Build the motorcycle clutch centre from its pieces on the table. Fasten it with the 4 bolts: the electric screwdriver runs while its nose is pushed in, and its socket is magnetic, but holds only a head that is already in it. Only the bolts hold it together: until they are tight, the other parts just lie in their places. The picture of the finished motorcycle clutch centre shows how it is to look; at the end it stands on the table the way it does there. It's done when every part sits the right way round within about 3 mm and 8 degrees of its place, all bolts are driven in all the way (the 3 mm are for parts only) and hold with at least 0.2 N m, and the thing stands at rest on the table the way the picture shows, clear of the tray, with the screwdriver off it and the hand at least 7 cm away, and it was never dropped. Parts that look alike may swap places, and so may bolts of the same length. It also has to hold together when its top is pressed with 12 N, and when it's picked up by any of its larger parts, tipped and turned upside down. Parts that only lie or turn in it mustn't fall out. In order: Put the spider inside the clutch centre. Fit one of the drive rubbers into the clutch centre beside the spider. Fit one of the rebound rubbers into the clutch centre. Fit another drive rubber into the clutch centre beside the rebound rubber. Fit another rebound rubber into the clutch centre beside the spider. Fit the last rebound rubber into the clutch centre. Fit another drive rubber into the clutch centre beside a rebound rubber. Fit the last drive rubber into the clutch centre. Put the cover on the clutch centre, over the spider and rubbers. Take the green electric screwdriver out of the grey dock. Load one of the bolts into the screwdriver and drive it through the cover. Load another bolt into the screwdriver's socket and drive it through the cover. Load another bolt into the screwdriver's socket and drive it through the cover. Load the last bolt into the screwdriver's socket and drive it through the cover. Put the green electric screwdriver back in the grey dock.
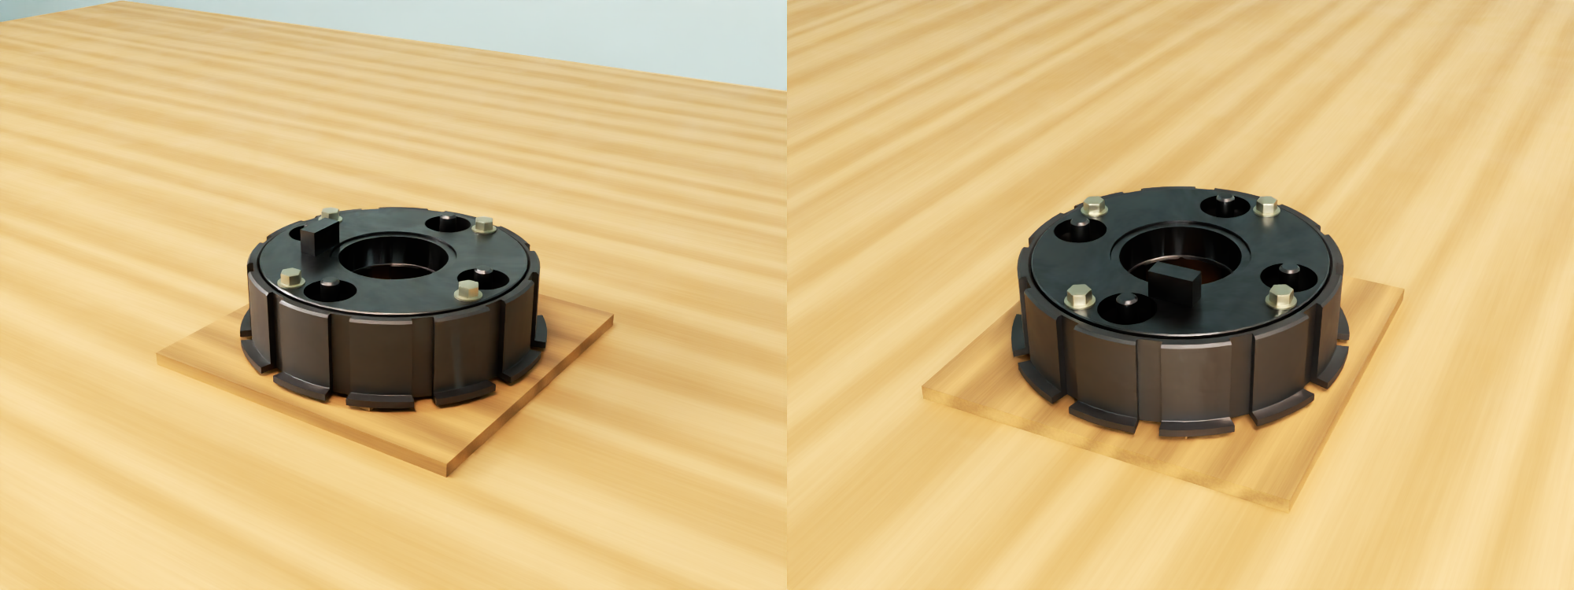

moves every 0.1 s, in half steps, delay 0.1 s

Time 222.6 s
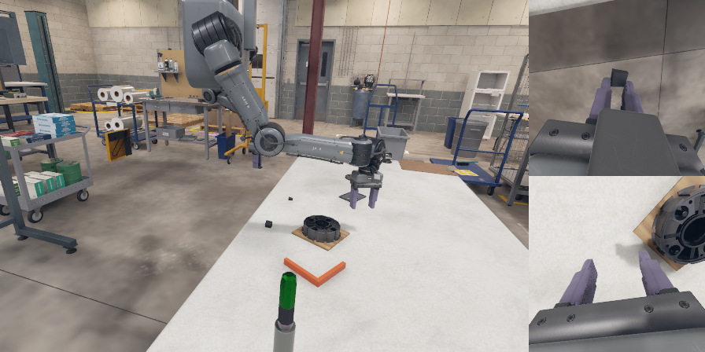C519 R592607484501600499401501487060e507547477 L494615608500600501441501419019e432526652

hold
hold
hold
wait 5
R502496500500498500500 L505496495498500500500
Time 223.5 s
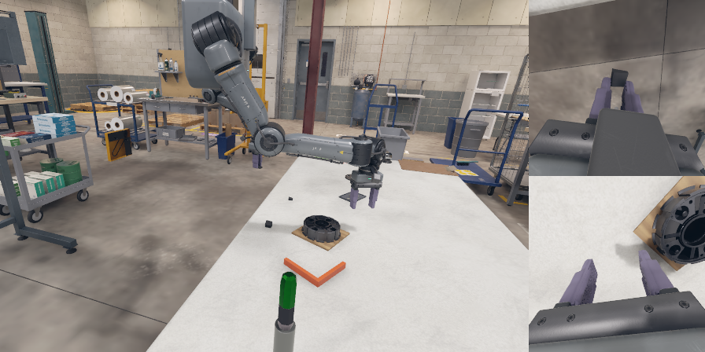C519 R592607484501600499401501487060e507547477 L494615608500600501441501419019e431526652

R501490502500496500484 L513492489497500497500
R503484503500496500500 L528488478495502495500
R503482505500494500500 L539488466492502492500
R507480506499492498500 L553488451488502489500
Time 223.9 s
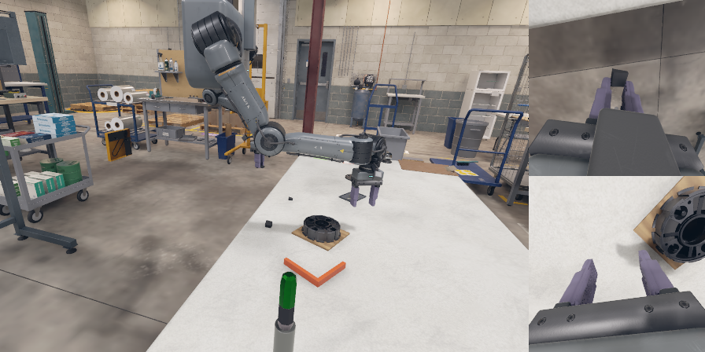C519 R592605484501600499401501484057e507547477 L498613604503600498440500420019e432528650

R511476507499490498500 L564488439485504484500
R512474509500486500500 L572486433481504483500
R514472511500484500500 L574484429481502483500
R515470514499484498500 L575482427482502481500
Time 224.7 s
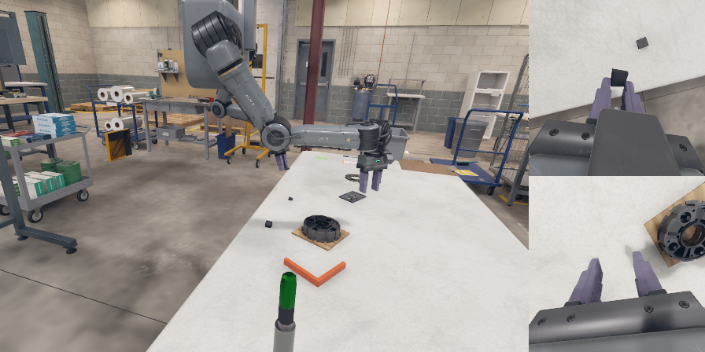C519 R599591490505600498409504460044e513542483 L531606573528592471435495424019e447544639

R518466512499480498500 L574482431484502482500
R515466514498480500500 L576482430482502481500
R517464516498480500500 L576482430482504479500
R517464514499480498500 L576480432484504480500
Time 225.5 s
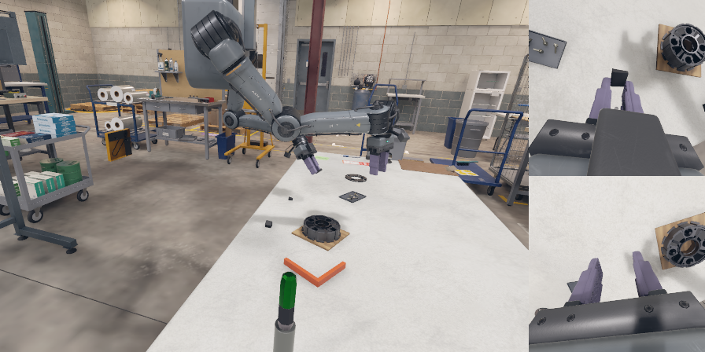C519 R606577495509600498423505436044e520536488 L563598544548572449431495428019e463554625

R512478511498484500500 L568482430484502482500
R510480509500486498500 L570482430484502482500
R506486508498490500500 L572482433484502480500
R504492507498492500500 L572482433484502480500
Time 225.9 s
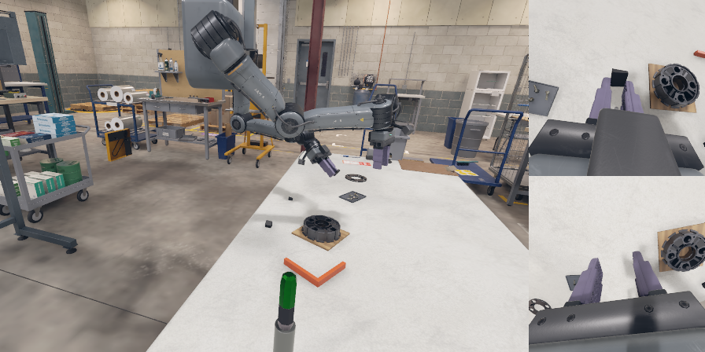C519 R608572498510599497431505428044e523533490 L578594528556558441429497430019e474558615

R503494507500494500500 L574480431484502480500
R501498506500496500500 L573478433484502482500
R499504506 L570480439484500482500
R499506506500498500500 L560482448487500485500
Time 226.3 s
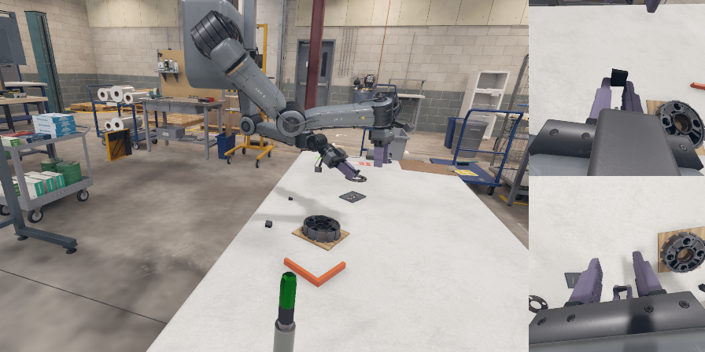C519 R608571499510599497434504425044e524532491 L595589513562541434428499431019e486558604

R497504505 L545486457491500487500
R497502503 L532486471492500492500
R498504501 L521488480495500495500
R498502501 L511492490
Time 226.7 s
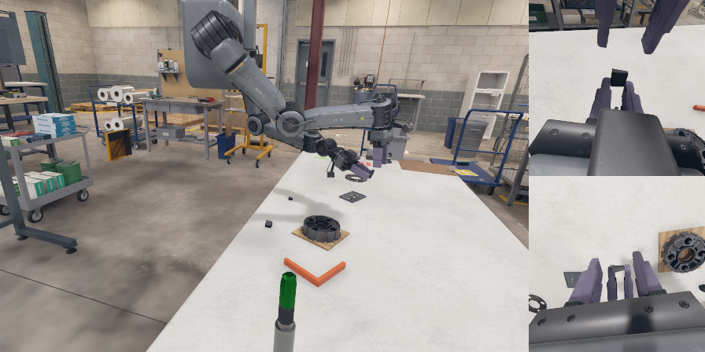C519 R608573500510599497435504424044e523533491 L604586504566531431427501431019e496556595

R500498502
R500494502
R500494502
R500496500
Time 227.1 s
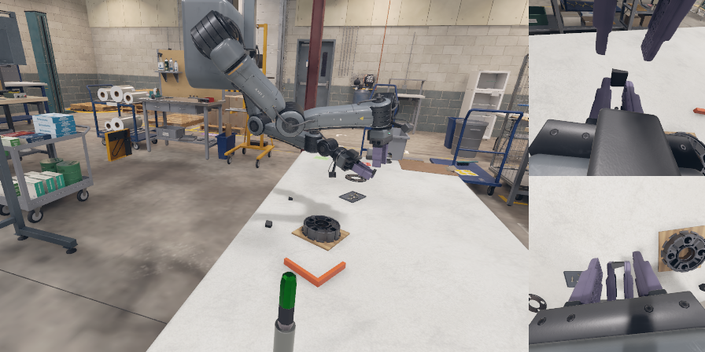C519 R608572500510599497435504424044e523533491 L605585504566531431427501431019e496556595

hold
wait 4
R500506500 L500504500e499506498
R500518500e500520500 L500518500e499520498
R500532500e500534500 L500532500e499532498
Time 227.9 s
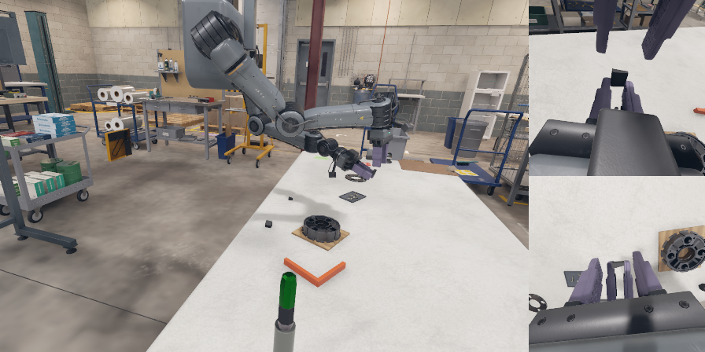C519 R608572500510599497435504424044e523533491 L605586504566531431427501431019e496556595

R500536500e500536502 L500536500e500536500
R500526500e500528502 L500526500e500528500
hold
hold
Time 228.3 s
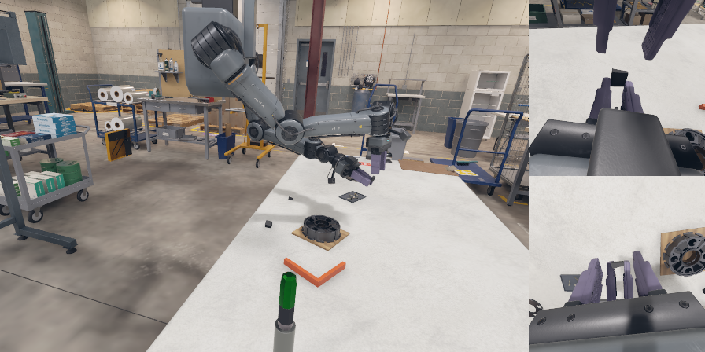C519 R608579500510599497435504424044e523540492 L605593504566531431427501431019e496563594

R500500500
L500502500
hold
hold
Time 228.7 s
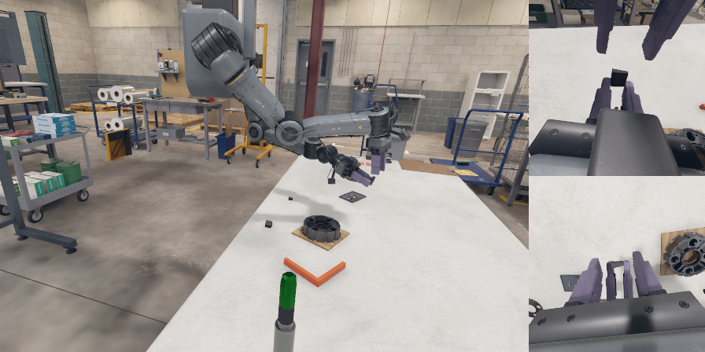C519 R608579500510599497435504424044e523540492 L605593504566531431427501431019e496563594

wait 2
R500504500 L500504500
R502510499 L500510500
R505518497 L500518500
R505524495 L500530500
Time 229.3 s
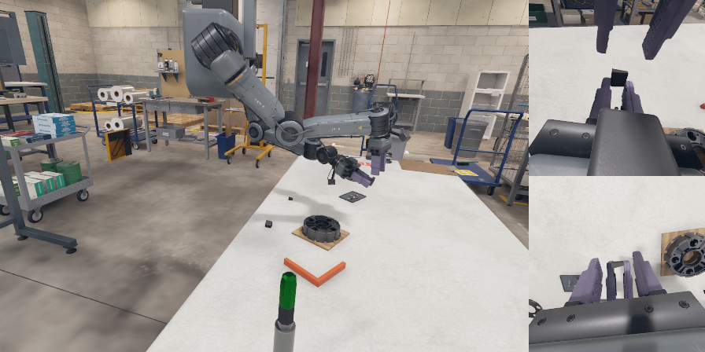C519 R608580500510599497435504424044e523540491 L605594504566531431427501431019e496563594

R503532495 L500542500
R501538496 L500550500
R500540498 L502552500
R500538502 L502548500
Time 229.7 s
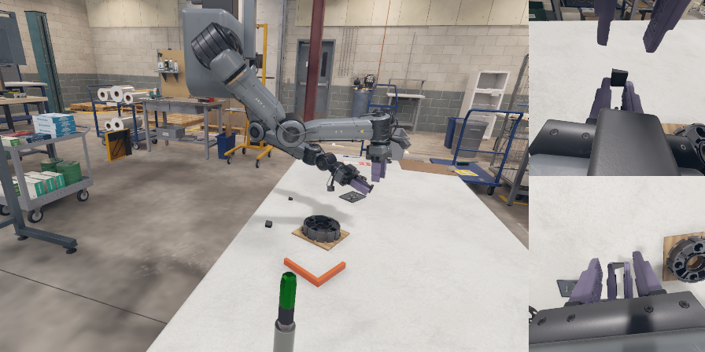C519 R609588499510599497435504424044e524541484 L605604504566530431427501431019e499562593

R498534501 L500540500
R495530503 L500526500
R495524503 L500516500
R497518505
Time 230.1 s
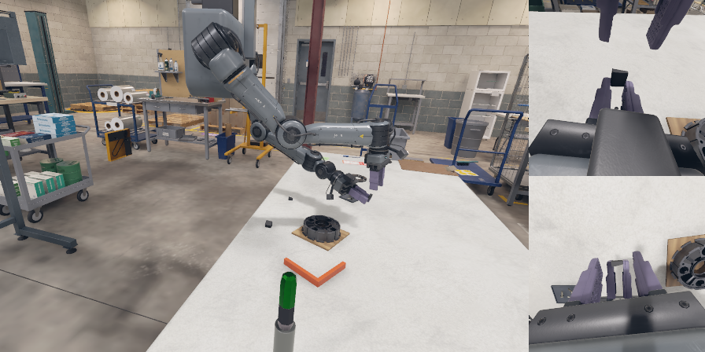C519 R608595500510599497435504424044e523542481 L605611504566530431427501431019e501562591

R497514503
R498508501
R498504500
R500502500
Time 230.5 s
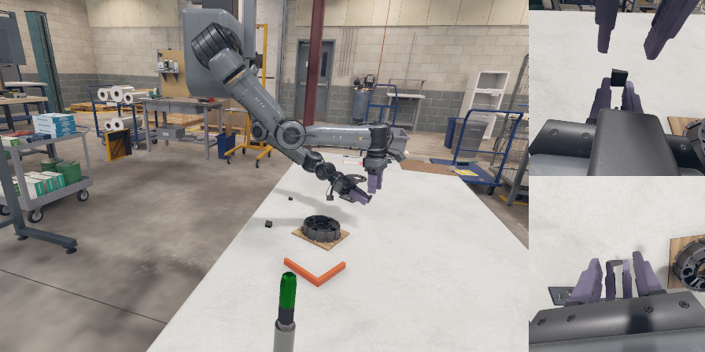C519 R607598500510599497435504424044e523542481 L605612504566531431427501431019e501562591

hold
hold
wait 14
R501504502
R501508502500498500485
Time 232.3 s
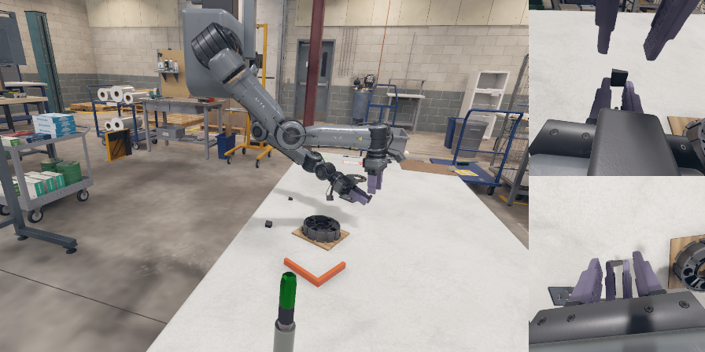C519 R608598500510599497435504424044e523542480 L605612504566531431427501431019e501562591

R501510502
R500512502500498498500
R499518504500498498500
R499520506500498500500
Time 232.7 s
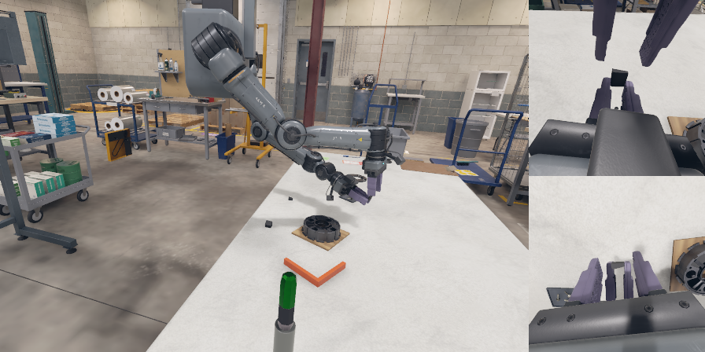C519 R608601501511599497436505423033e522542479 L605612504566531431427501431019e501562591

R499518504500498500500
R500514502 L500500500
R500512502
R500508502
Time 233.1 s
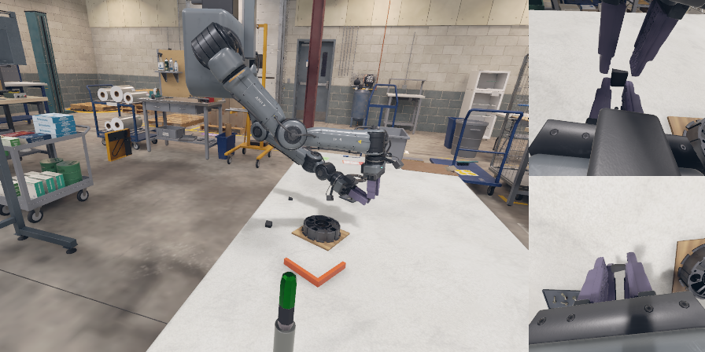C519 R607604502511599497437505423029e523542478 L605612504566531431427501431019e501562591

R500504502
hold
hold
R500500500500500500482
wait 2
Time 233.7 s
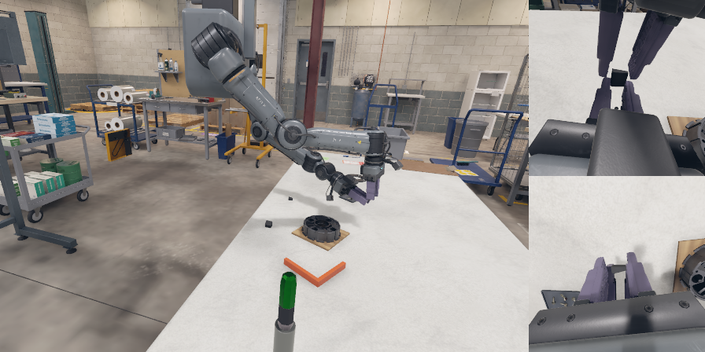C519 R607605502511599497437505423029e523542478 L605612504566531431427501431019e501562591

hold
hold
hold
hold
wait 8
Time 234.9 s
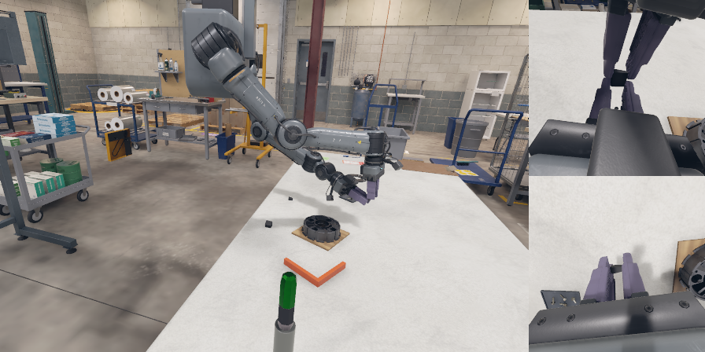C519 R607605502511599497437504423019e523542478 L605612504566531431428501431019e500562591

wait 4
L499500498500502500515
L499500498500502500512
hold
hold
R500500500 L501500502
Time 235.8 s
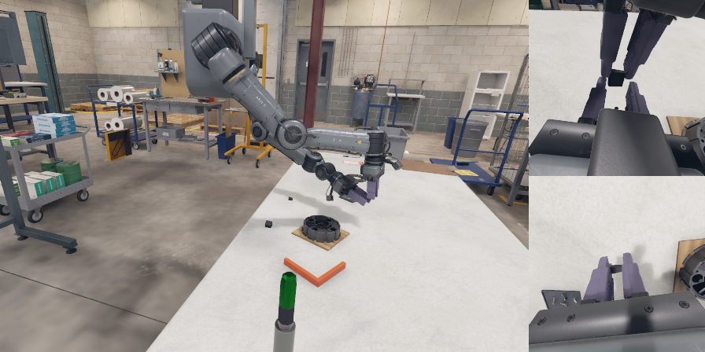C519 R607605502511599497437505423019e523542478 L605612503565531431427500432031e501562591

L499498506
L494498507
R500498500 L489496512
R500492498 L484492517
